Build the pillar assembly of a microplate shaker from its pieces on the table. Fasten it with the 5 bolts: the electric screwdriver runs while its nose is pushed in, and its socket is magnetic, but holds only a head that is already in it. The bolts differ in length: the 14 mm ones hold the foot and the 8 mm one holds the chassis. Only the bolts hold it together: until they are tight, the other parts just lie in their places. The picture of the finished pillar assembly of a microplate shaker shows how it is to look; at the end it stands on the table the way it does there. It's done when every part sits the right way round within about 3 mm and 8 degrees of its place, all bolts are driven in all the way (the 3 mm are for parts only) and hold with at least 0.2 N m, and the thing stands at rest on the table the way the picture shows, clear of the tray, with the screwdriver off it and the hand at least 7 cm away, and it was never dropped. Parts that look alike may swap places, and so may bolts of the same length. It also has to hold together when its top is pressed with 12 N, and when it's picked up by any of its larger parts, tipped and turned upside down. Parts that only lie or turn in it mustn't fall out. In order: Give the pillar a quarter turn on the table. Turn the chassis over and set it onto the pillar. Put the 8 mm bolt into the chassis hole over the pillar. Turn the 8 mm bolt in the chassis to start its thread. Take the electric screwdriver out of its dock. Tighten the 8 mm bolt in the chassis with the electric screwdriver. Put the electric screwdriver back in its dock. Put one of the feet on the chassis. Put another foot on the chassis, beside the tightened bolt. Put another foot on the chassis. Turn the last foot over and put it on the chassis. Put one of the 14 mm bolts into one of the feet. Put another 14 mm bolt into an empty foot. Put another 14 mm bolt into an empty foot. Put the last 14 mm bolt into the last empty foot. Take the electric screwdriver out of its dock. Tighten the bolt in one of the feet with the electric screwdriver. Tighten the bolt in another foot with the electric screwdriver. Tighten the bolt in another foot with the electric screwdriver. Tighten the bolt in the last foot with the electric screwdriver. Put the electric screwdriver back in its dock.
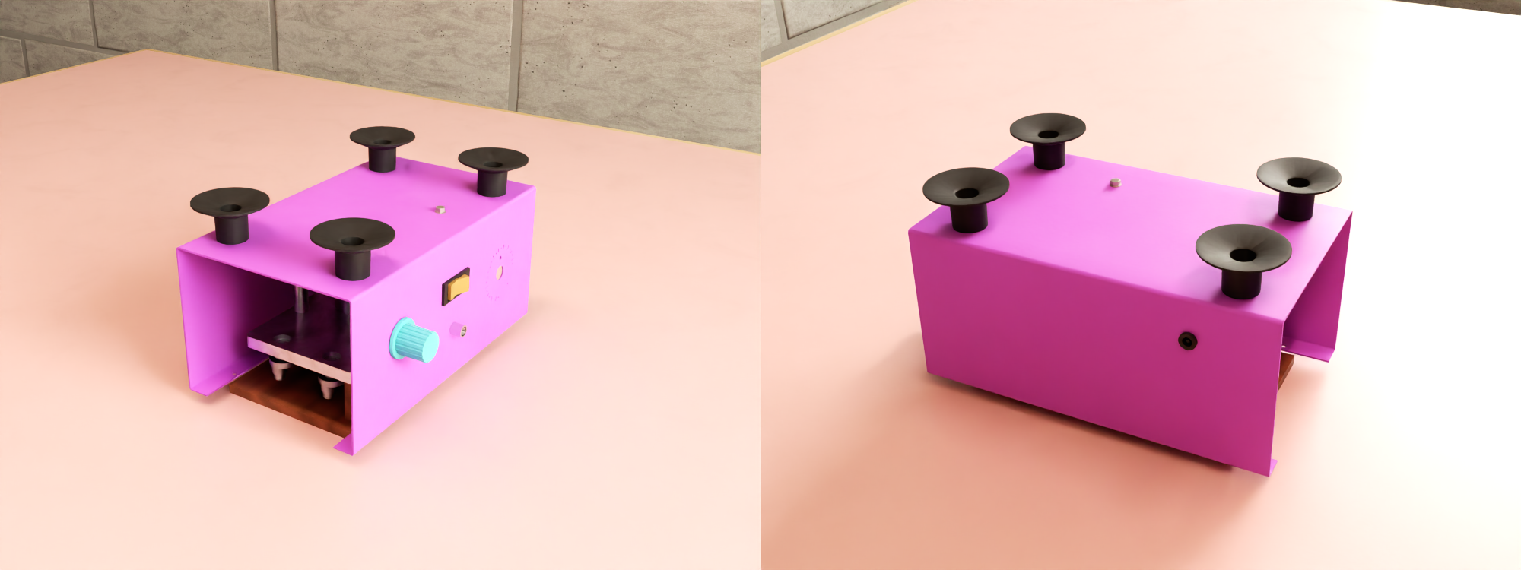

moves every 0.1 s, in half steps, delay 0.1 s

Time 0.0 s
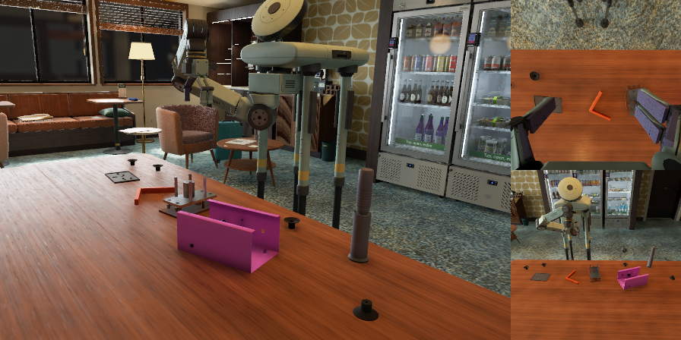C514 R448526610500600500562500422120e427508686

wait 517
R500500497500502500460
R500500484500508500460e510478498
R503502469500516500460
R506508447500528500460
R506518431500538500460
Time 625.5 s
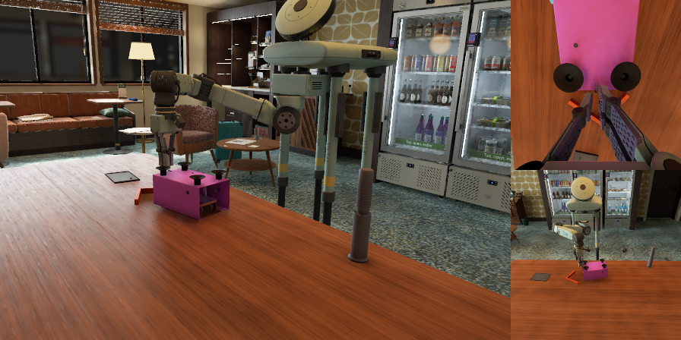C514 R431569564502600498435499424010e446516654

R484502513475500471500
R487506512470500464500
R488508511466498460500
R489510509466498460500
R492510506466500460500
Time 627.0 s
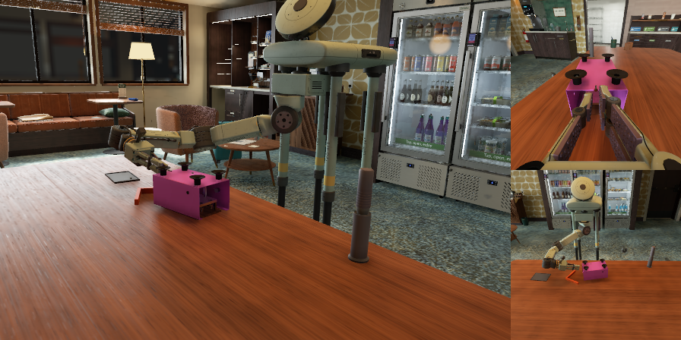C514 R425576569575524438436500423010e447570666

R503512497484500481500
R504508498491498489500
hold
R501500498498500499500
hold
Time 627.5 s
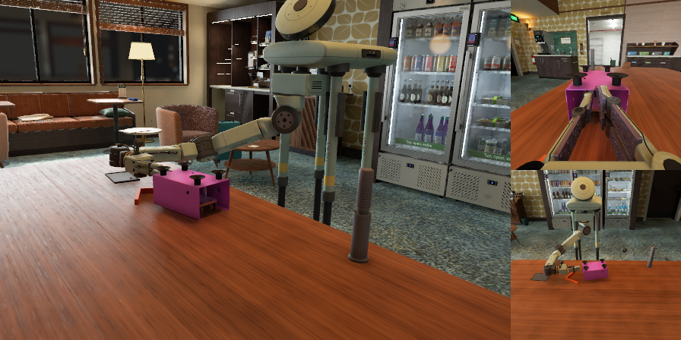C514 R426579568577504436436500423010e450578663

R500500500
hold
hold
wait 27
R503500497
R505500494
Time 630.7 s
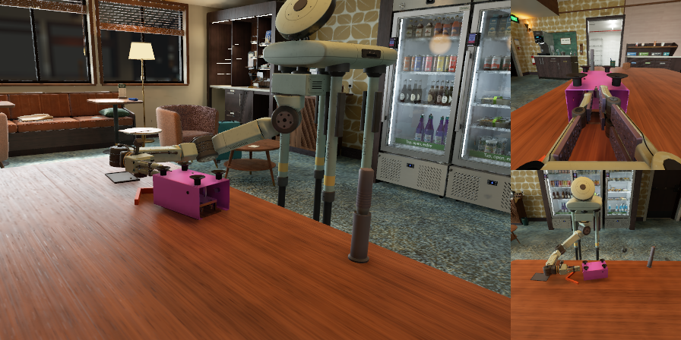C514 R426579568577504436436500423010e450579663

R509500492
R512500489
R512500489
R513500490
R511500494
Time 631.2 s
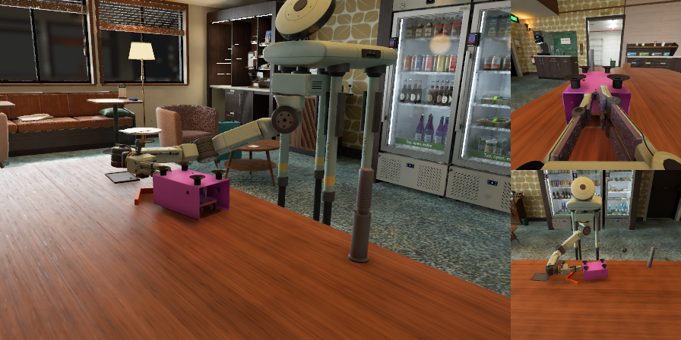C514 R428579566577504436436500423010e450579663

R505500497
R503500497
hold
R501500498
hold
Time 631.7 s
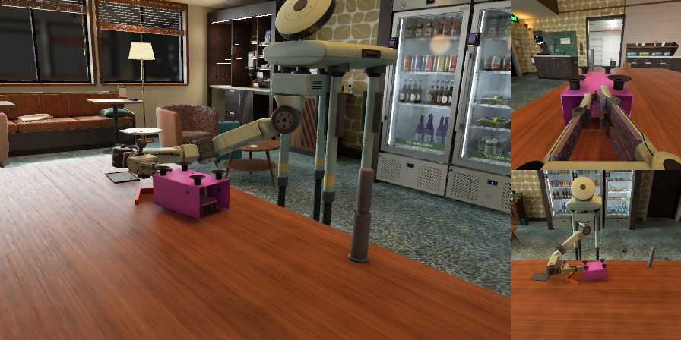C514 R430579565577504436436500423010e451580663

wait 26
R501500498
hold
R501500498
R501500498498500499497
R501500498498500499508
R501500498500500500500
hold
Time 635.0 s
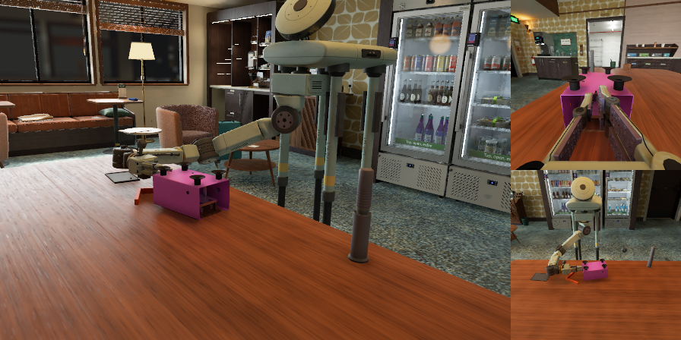C514 R430579565577503436436500423008e451581663

hold
hold
hold
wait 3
R501500498500500500495
hold
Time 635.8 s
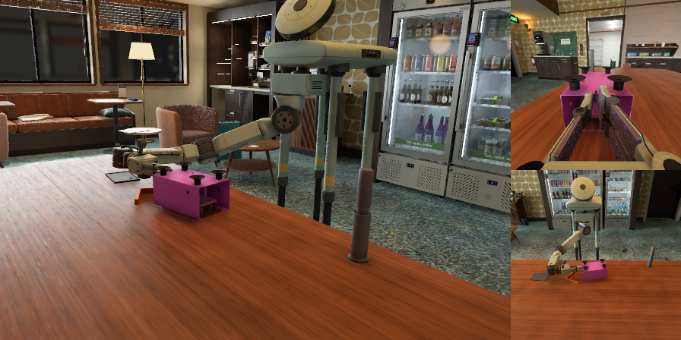C514 R430579565577503436436500423008e451580663

hold
R501498498
hold
hold
hold
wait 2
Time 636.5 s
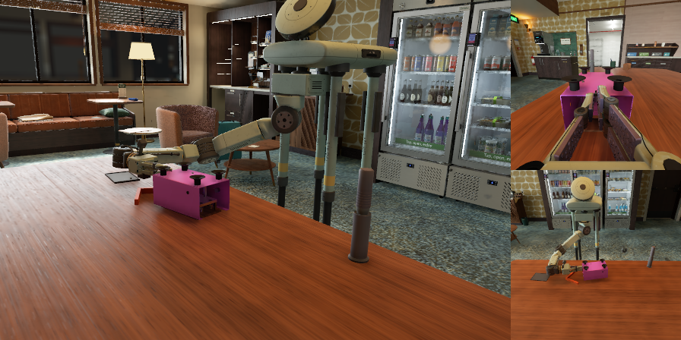C514 R430578565577503436436500423005e451580663

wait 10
R501496498
R501490498
R503476500
R506460500502498501500
R511438496505496507500e483460507
R519420490508494512500
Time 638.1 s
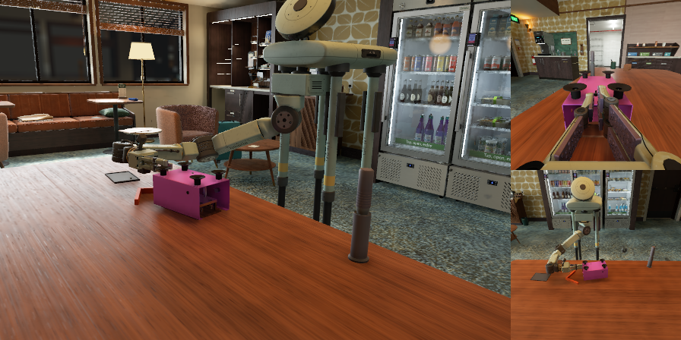C514 R430573565577505437437500422005e450579664

R529412485514490520500
R536416483521486528500
R541428480522482535500
R545440478524480539500
R546450477526478543500
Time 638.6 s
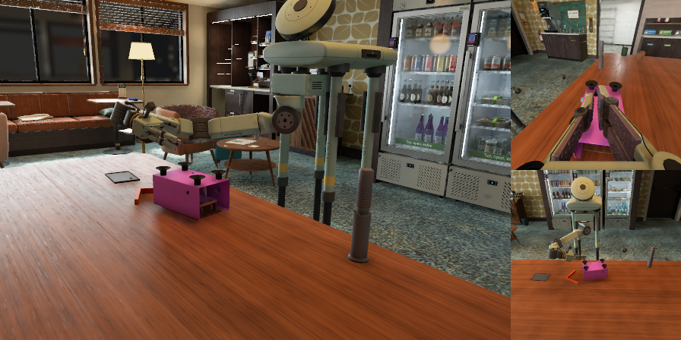C514 R439552560580532449447499415005e444559661

R548460475525478545500
R546468474521476547500e502398449
R546474474519476548500
R545480475518478550500
R546490477516478548500
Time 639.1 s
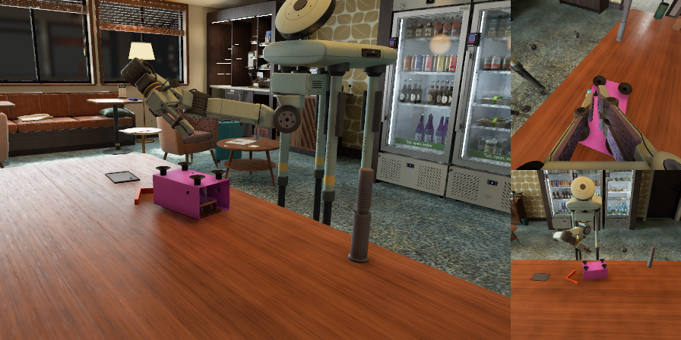C514 R451543554565571475466499406005e443532649

R545494475515478550500
R546500474514478551500
R546510474509478550500
R549520474507478551500
R548534475505478549500
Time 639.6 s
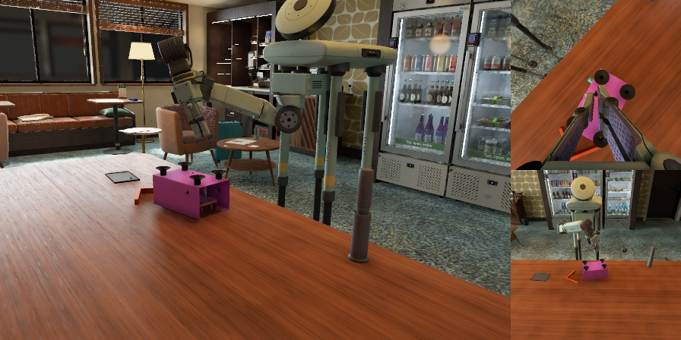C514 R463543547530595495485500401005e448514637

R545548475505480544500
R535560480503486534500
R528566482500490524500
R518558489498494514500
R511546494499496507500
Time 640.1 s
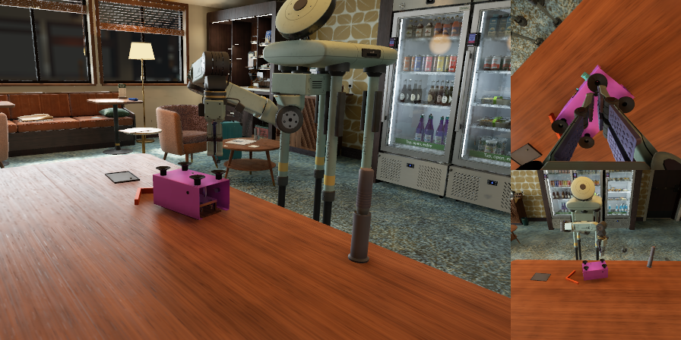C514 R472557542498600500500500400005e452509629

R504524498
hold
R500500500
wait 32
R500504500
R500508500500500503500
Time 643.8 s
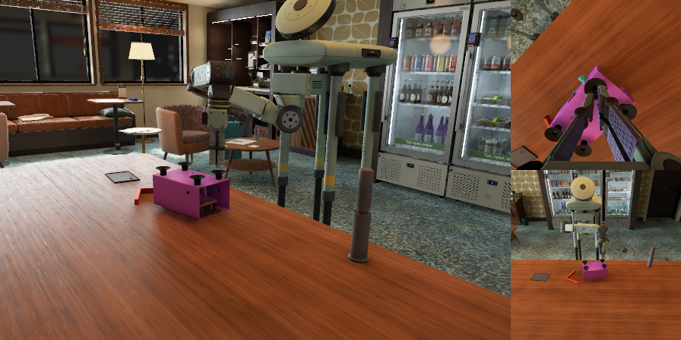C514 R473562541497600500500500400005e452510628

R500512500
R500514500
R498516499e502500501
R498516499
R500512500
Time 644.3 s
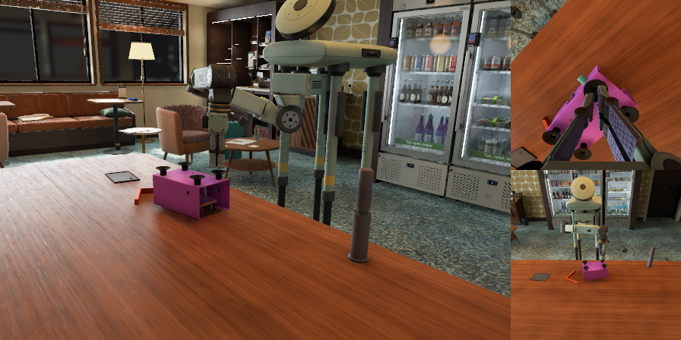C514 R473565541495600500501500400005e452511628

R500508500
R500506500
hold
hold
hold
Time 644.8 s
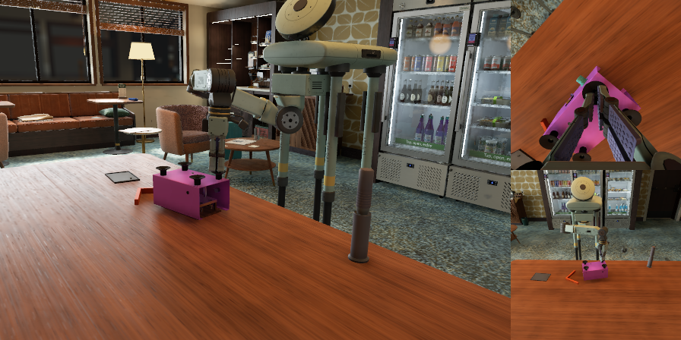C514 R473567541495600500500500400005e451511628

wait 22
R499500502
hold
R499500502500500497500
hold
hold
hold
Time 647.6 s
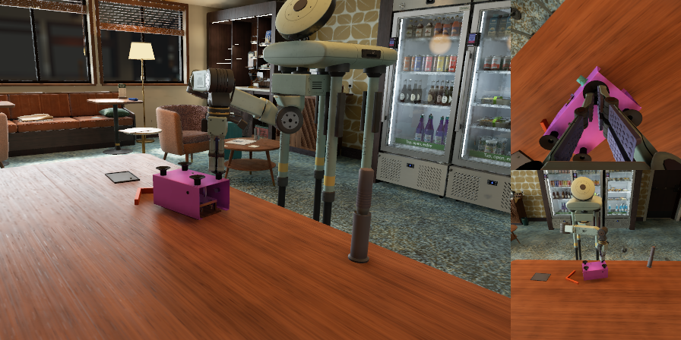C514 R473567541497600500500500400005e451512628

hold
hold
hold
R500500500502500501500
hold
R501500498
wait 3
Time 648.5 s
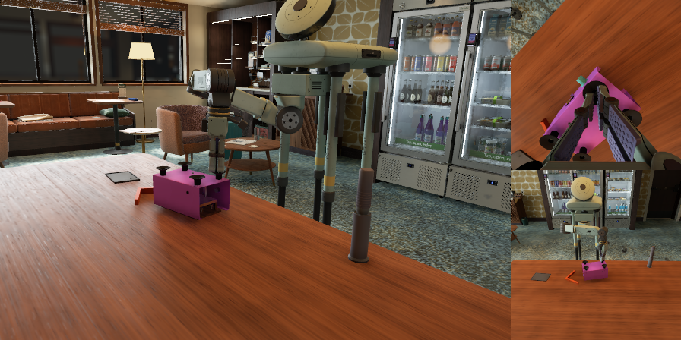C514 R473567541496600501500501400005e451512628

hold
hold
R500500500500500500504
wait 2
R500498500
R500494500
R500490500
